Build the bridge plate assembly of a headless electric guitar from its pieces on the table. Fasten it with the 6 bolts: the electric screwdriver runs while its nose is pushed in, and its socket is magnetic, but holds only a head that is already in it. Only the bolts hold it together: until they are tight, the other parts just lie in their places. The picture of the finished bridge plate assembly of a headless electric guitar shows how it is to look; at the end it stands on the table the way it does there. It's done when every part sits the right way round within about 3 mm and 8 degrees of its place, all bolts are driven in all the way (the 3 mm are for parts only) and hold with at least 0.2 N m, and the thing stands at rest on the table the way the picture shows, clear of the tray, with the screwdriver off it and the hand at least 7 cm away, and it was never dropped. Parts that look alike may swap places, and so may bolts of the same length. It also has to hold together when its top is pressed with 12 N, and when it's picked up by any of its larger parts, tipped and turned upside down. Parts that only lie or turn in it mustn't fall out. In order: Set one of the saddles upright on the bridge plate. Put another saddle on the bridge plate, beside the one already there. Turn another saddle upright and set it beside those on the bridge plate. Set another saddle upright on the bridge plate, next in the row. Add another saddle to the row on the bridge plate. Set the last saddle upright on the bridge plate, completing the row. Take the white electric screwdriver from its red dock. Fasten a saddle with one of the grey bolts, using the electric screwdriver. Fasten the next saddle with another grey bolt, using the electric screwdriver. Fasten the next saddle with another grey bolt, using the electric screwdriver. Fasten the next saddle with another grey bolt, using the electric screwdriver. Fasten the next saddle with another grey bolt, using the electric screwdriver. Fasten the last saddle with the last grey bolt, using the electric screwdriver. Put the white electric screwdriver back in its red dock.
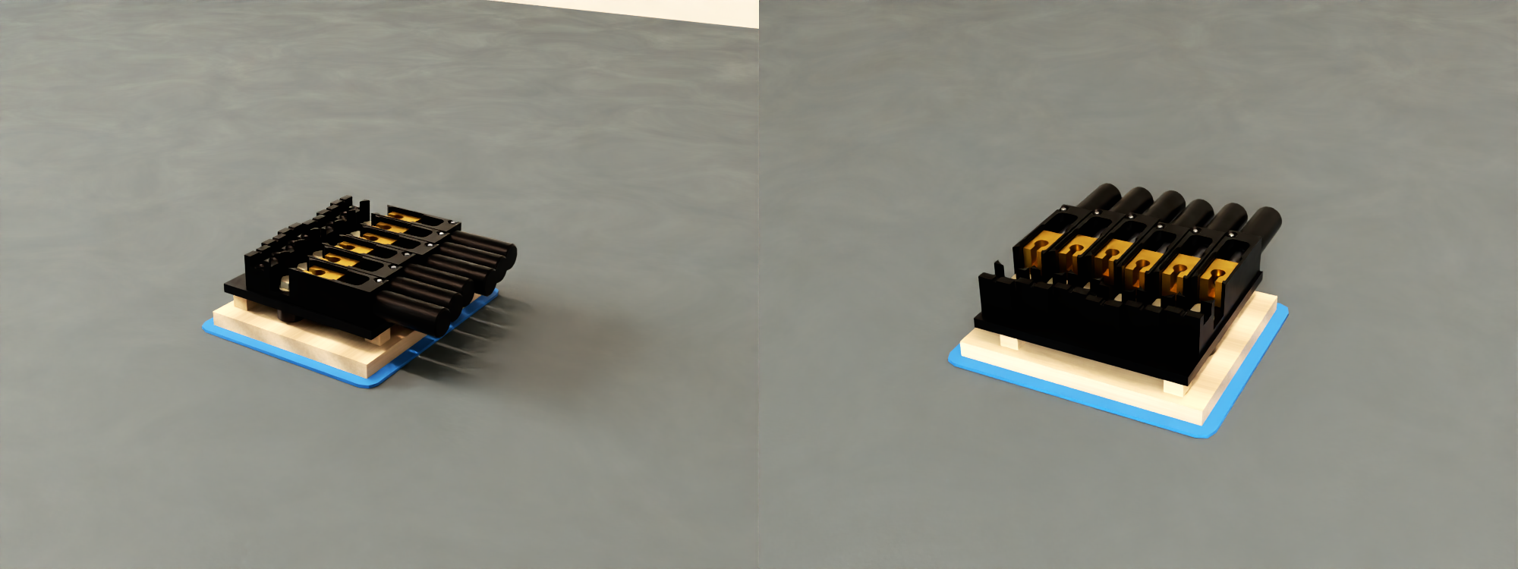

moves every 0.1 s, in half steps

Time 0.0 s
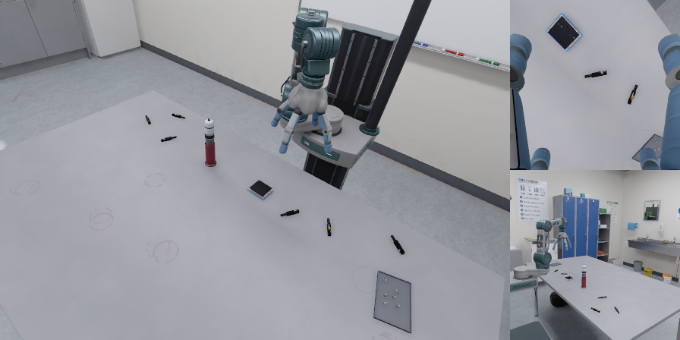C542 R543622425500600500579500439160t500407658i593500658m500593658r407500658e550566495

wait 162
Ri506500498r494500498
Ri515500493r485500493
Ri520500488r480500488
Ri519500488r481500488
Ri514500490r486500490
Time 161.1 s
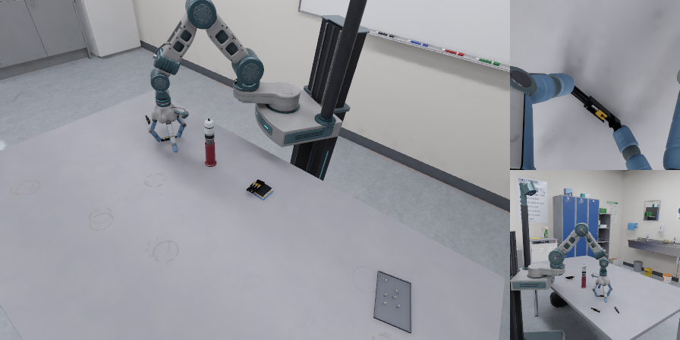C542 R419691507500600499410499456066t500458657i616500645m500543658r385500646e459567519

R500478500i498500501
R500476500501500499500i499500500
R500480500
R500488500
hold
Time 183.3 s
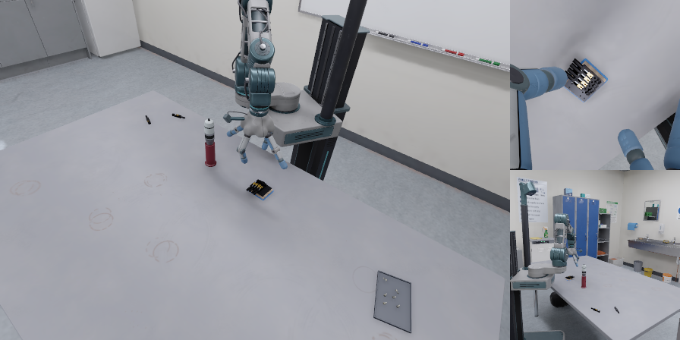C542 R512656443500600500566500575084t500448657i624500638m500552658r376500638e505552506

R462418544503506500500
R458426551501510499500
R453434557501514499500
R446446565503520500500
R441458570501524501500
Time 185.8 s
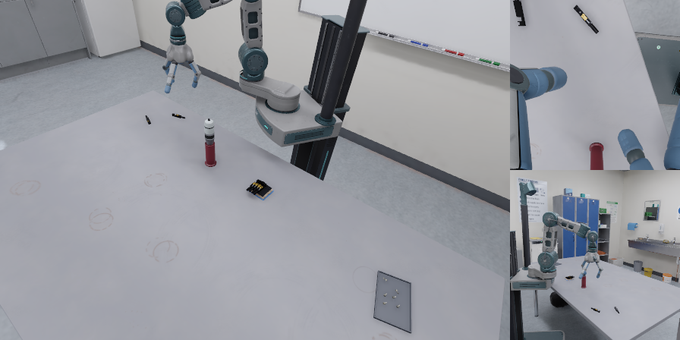C542 R432643539501600500595499469084t500448657i624500638m500552658r376500638e497551552

R462582541500506503500
R466588537
R470592532
R473592529
R474588528
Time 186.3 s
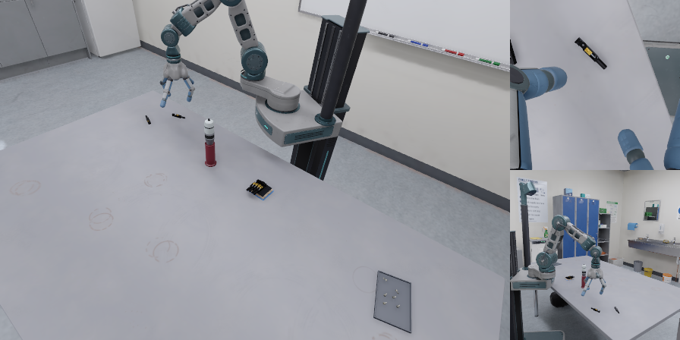C542 R424667549501600499594498466084t500448657i624500638m500552658r376500638e480557554

R476584526
R482568519
R488544513
R493522505
R497508500
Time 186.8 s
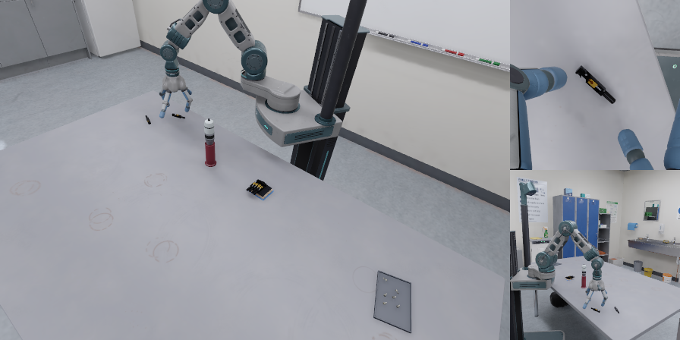C542 R419682554501600499594499466084t500448657i624500638m500552658r376500638e468564556

hold
R501500499
hold
hold
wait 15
R500500500500502500500
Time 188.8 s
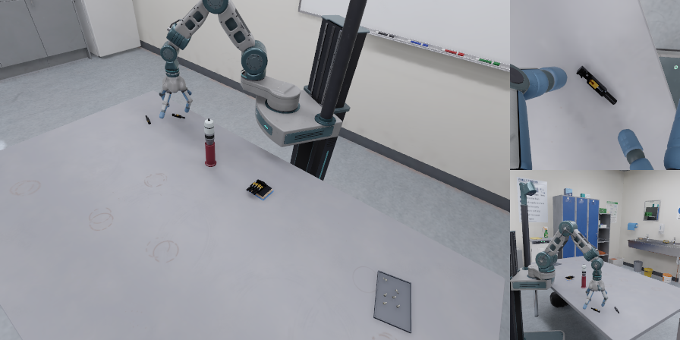C542 R419682554500600499594500466084t500448657i624500638m500552658r376500638e468564555

R500500500500508500500
R500500500500514500500
R500500500500528500500
R500500500500546500500
R500500500500560500500
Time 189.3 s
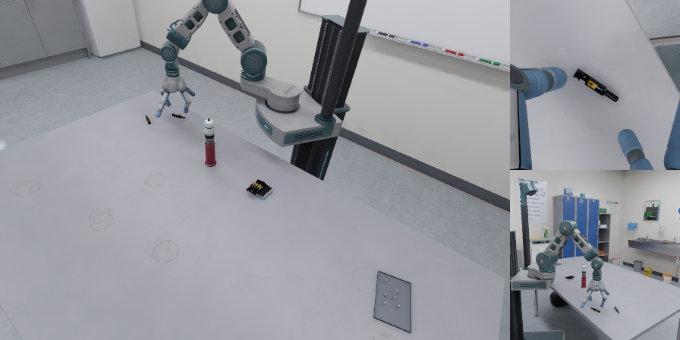C542 R419682554500600499584499446084t500448657i624500638m500552658r376500638e468564555

R500500500500566500500
R500498503500566500500
R500498500500566500500
R501500501501568499500
R500500500501568499500
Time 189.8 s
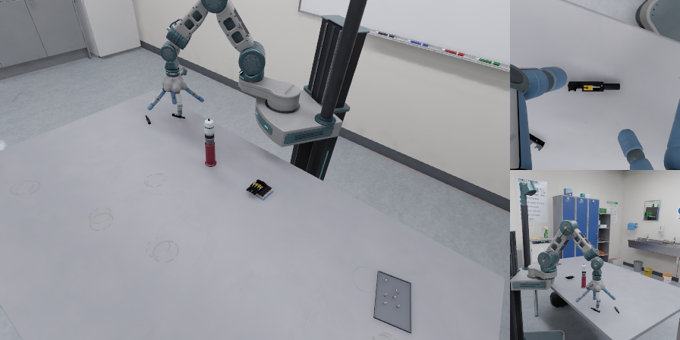C542 R419682554500600499543499410084t500448657i624500638m500552658r376500638e467563553

R500500503500568500500
R500500503500568500500
R501500501500568500500
R500500500500568500500
R500500500500568500500
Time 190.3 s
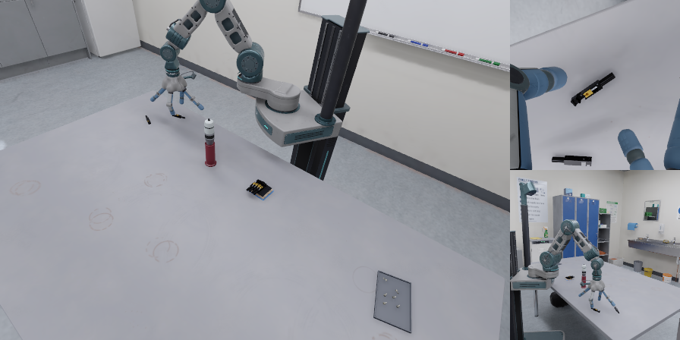C542 R419682555500600499473499404084t500448657i624500638m500552658r376500638e467562552

R500500503500568500500
R499500501500568500500
R499500501500568500500e501500501
R500500500500566500500
R501498501500568500500
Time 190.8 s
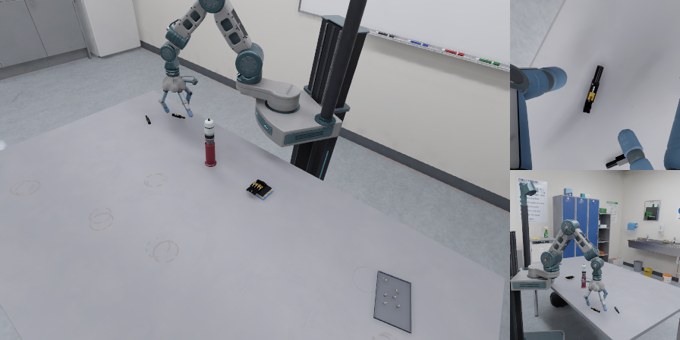C542 R419682555500600499421500438084t500448657i624500638m500552658r376500638e466562551

R501498501500568500500
R501500501500568500500
R501502501500568500500
R501500501500568500500
R500500500500564500500
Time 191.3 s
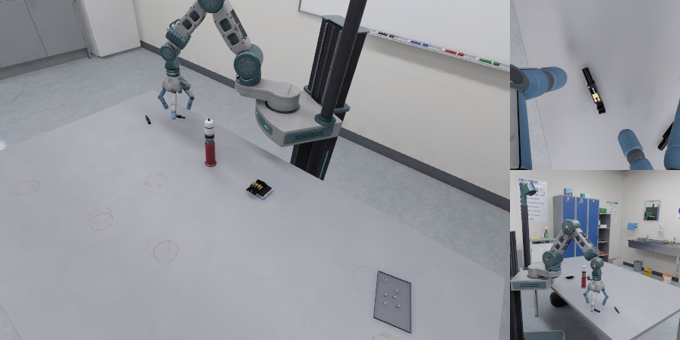C542 R420682555500600499400500498084t500448657i624500638m500552658r376500638e466562549

R499500501500560500500
R500500500500546500500
R501500501500530500500
R501500501500514500500
R500500500500504500500
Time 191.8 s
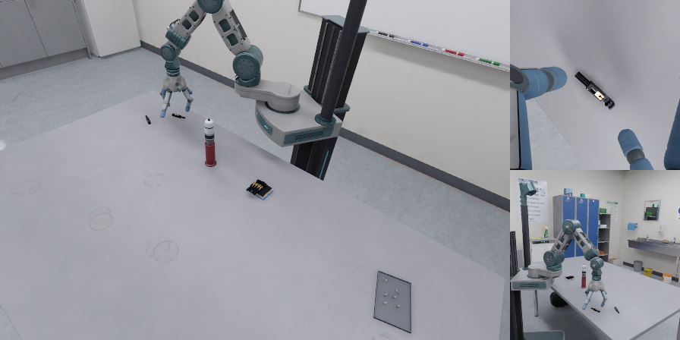C542 R420682556500600499406500534084t500448657i624500638m500552658r376500638e466562548

hold
R500500500
hold
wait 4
R500504500
R500516500
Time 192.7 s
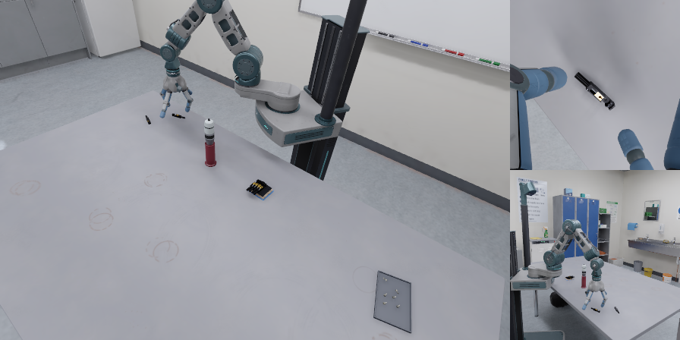C542 R420683556500600499406500535084t500448657i624500638m500552658r376500638e466562548

R500528500
R500536500500500503500
R500540500
R501534501
R500524500
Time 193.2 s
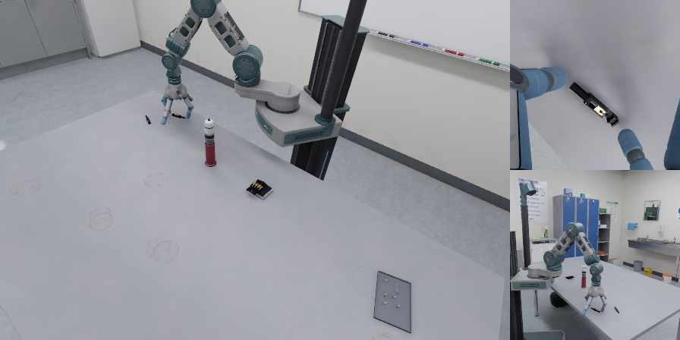C542 R420692556499600499406499535084t500448657i624500638m500552658r376500638e460566549

R500514500
R500510500
hold
hold
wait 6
Rt500512500m500488500
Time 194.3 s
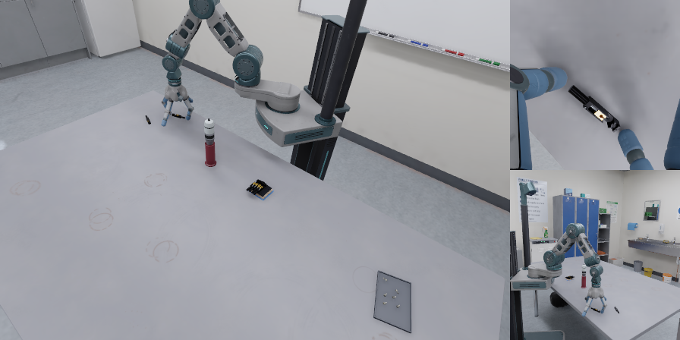C542 R420693556499600499406499535084t500449657i624500638m500551658r376500638e459568549

hold
Rt500512500m500488500
Rt500502499m500496499
Ri498500502r502500502
Ri497500503m500496498r504500503
Rt500502500i496500503m500496499r504500504
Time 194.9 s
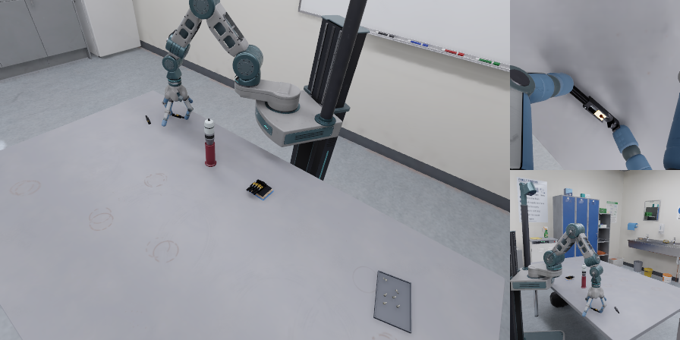C542 R420693556499600499406499535067t500457657i622500640m500543657r379500641e459568549

R500500500i497500503r504500503
R500498500i497500502r505500504
R500496500i496500503
R500492500t500503499r504500503
R499488499499500499500i496500503
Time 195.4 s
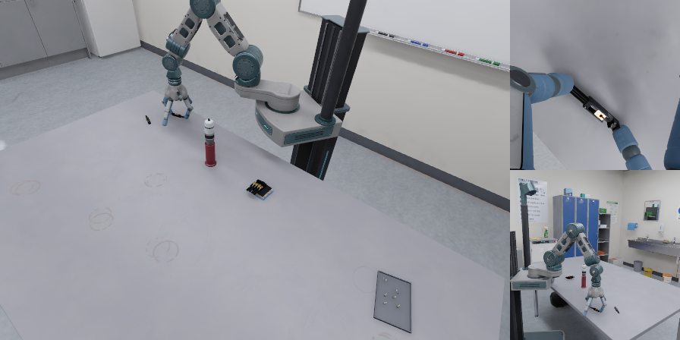C542 R420692556499600499406499535066t500457657i616500644m500543657r385500645e459567549

R500484497
R500480500t500502500
R501476499
R500476500
R500482500501500499500
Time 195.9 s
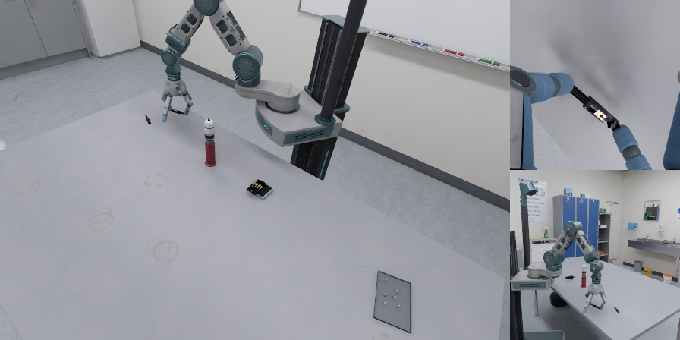C542 R420687556499600499406500535067t500457657i614500646m500543657r386500646e463564549

hold
hold
hold
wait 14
R501494499
R505484494
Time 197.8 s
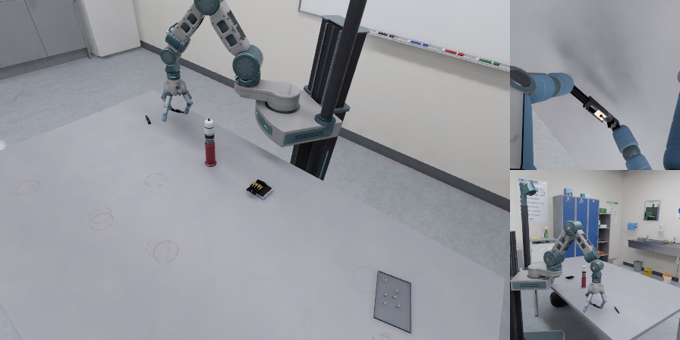C542 R420685555500600499406500535067t500457657i614500646m500543657r386500646e463564548

R511464488
R516440480
R522422474
R526412469
R526408469
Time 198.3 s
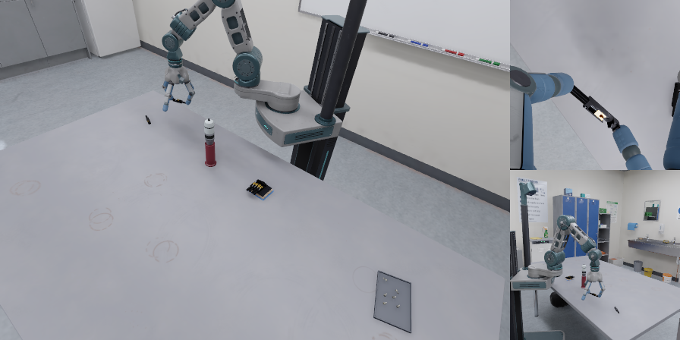C542 R425667549499600500406499535067t500457657i614500646m500543657r386500646e478555543

R524406471
R527408468499496499500
R530410465499490499500
R536416457500480497500
R542422449500466497500
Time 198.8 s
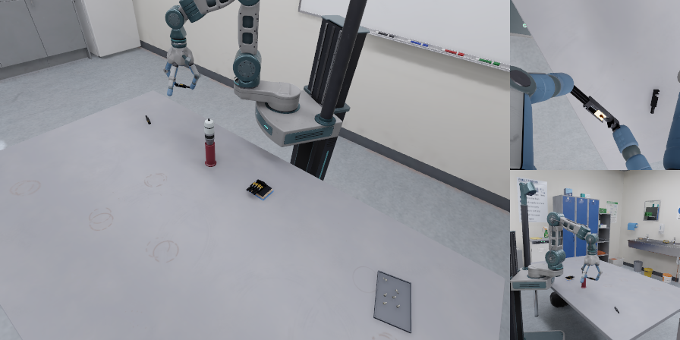C542 R432645541499600499404499527067t500457657i614500646m500543657r386500646e499551538

R549432441500450497500e569502501
R554444435500434497500t500503499
R557458433500422497500
R555470428499414499500
R554482433499410499500
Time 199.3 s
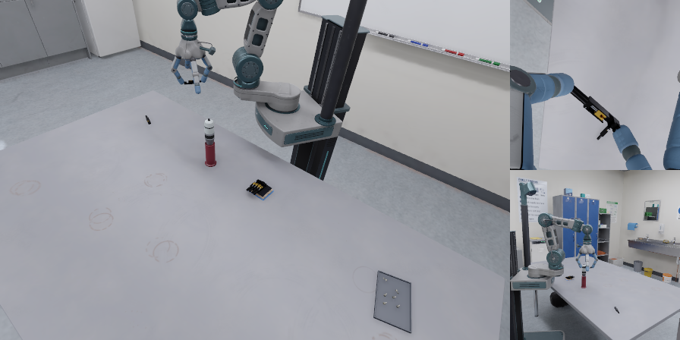C542 R447631524499600500406499466066t500457657i614500646m500543657r386500646e516553539

R551490436500410497500t500502500
R550496437500410497500
R550498437500412497500
R550500440500412500500
R550502440500412500500
